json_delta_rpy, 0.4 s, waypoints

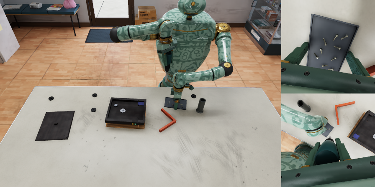R 423 -154 333, 19 16 -97, 64 -77 0, 37. L 438 -73 12, 0 0 -100, 98 -18 0, 96. Base. Camera 1410 -311 991, -74 0 -68, 0 100 0

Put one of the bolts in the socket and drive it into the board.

{"right": {"position": {"x": -0.4, "y": 0.1, "z": 1.4}, "rotation": {"roll": -0.1, "pitch": -0.2, "yaw": 0.0}, "grip": 0.00}, "left": {"position": {"x": -0.6, "y": -0.3, "z": 0.4}, "grip": 1.00}}
